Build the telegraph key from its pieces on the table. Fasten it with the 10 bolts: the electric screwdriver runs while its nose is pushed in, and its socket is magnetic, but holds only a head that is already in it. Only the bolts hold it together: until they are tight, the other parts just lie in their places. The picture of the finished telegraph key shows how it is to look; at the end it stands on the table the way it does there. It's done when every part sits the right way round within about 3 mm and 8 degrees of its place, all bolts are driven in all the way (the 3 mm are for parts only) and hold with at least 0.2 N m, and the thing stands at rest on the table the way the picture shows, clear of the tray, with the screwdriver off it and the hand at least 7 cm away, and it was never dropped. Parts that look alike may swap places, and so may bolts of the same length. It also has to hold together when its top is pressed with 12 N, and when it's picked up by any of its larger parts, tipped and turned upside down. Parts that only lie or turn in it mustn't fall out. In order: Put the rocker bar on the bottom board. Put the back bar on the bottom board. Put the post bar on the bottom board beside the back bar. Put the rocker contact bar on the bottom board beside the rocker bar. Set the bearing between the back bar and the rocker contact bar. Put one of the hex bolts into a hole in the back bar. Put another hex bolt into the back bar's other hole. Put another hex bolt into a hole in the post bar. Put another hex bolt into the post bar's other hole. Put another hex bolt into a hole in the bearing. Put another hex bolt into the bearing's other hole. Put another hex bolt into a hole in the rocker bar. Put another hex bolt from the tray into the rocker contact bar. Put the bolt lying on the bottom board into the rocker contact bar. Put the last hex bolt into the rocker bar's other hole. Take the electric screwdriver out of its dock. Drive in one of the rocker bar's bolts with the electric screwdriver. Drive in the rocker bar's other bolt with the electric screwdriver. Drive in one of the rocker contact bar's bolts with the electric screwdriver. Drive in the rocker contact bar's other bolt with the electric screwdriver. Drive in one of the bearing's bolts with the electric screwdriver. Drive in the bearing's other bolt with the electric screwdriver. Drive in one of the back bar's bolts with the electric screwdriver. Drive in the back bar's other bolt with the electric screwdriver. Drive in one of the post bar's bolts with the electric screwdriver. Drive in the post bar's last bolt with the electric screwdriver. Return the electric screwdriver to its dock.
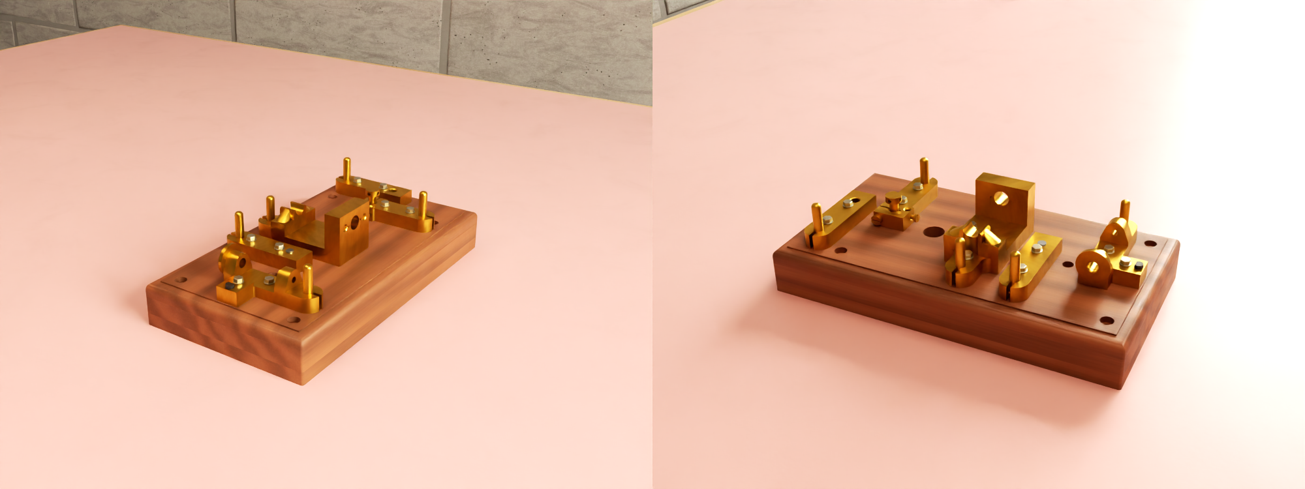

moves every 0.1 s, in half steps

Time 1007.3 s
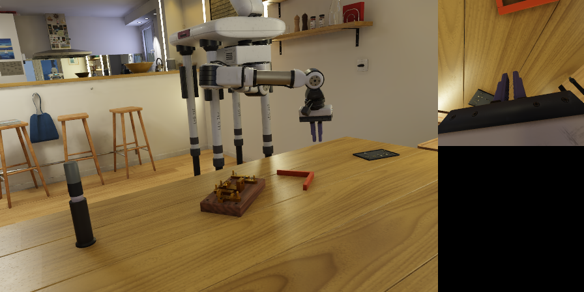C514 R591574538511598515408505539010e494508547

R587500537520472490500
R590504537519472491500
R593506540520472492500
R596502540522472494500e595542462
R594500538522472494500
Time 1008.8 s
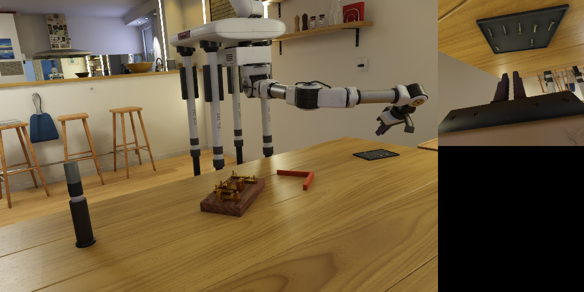C514 R664579569482570569406510466010e582533540

R546526523511486503500
R528536515504492502500
R513532505501496499500
R504522502
R501512499
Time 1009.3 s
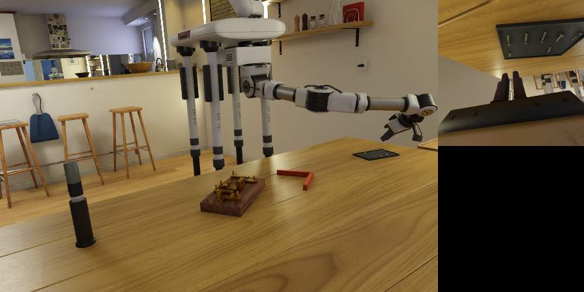C514 R669586572478567571408511461010e594537548

hold
hold
hold
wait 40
R499514499
R497536497
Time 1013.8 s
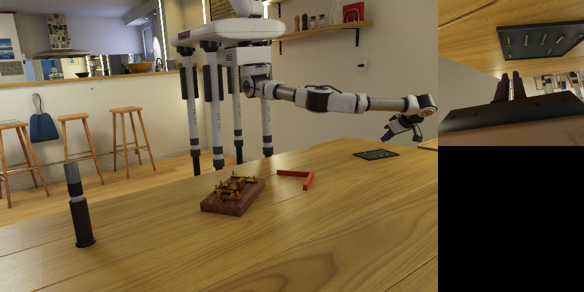C514 R669587572478567571408511461010e594538548

R497544497500502500500
R499534499
R500522500
R501516501
R500512500
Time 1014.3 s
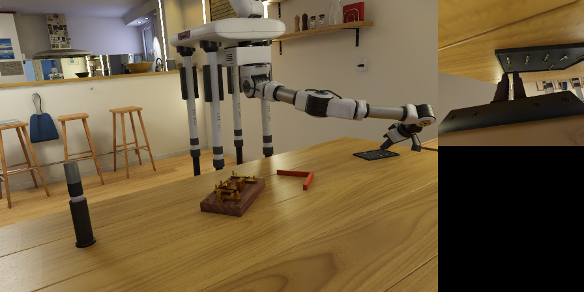C514 R669595571479567571408511462010e594542549

R500508500
hold
R500502500500500500497
hold
hold
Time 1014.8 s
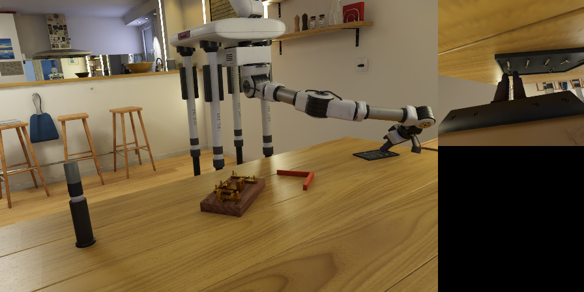C514 R669597571479567571408511462010e594542549

R500500500500500500497
hold
hold
R500500500500500500507
hold
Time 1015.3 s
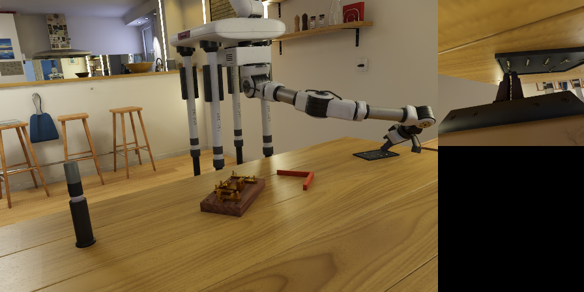C514 R669597571479567571408511462005e594542549

hold
hold
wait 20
R500498500
R497488500
R497472500
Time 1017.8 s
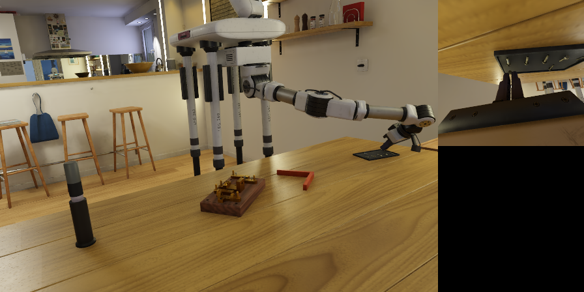C514 R668595571479567571408511462005e594542549

R496456498499498501500
R488448492497494500500
R467448481492486497500
R443454470486478494500
R427462461482470492500
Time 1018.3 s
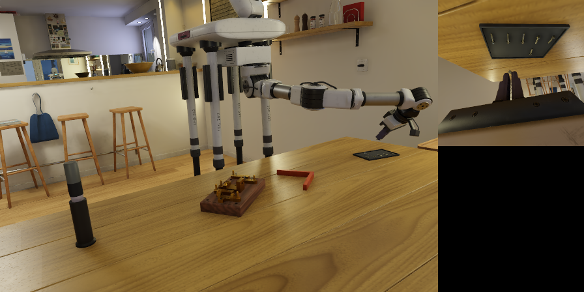C514 R659582567473574562414510450005e588534543

R416472458481464491500e438438465
R411482459481462488500e431428466
R410488460481462485500e422428471
R410492458481464485500
R409496456482464484500
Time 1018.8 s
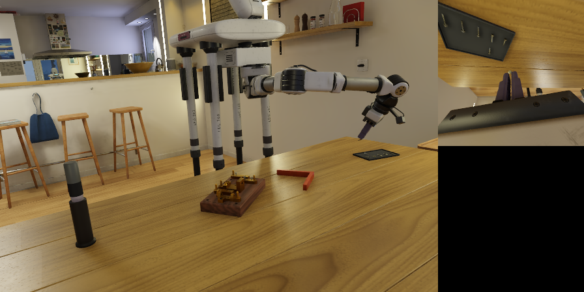C514 R635578555467587536437508422005e568517535

R409494453484462482500
R406494453485462481500
R407494452487462480500
R409494453490462480500
R410496455491464478500
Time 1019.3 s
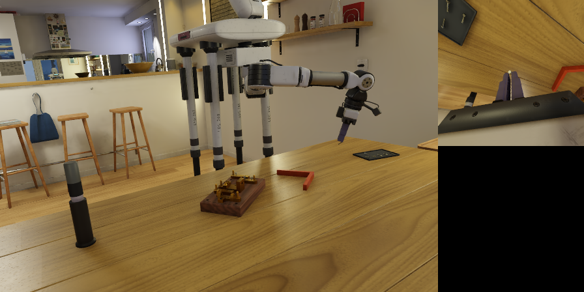C514 R610577543476596514470506405005e538510532

R411498456493464477500
R413500461494464478500
R414500462495464477500
R410498463498464477500
R408498462500464479500
